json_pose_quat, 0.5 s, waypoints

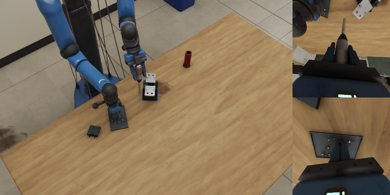R 473 -181 17, 0 2 -100, -98 20 0, 7. L 526 -38 290, 46 -12 -88, 26 97 0, 39. Base. Camera 1242 -577 1359, -45 37 -81, 64 77 -1
{"right": {"position": [0.473, -0.181, 0.017], "rotation": [0.006, -0.633, 0.774, 0.006], "gripper": 0.007}, "left": {"position": [0.526, -0.038, 0.290], "rotation": [0.241, 0.128, 0.961, -0.032], "gripper": 0.039}, "base": [0.000, 0.000, 0.000]}

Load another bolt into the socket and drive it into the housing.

{"right": {"position": [0.472, -0.185, 0.016], "rotation": [0.007, -0.627, 0.779, 0.006], "gripper": 0.000}, "left": {"position": [0.526, -0.038, 0.292], "gripper": 0.001}}
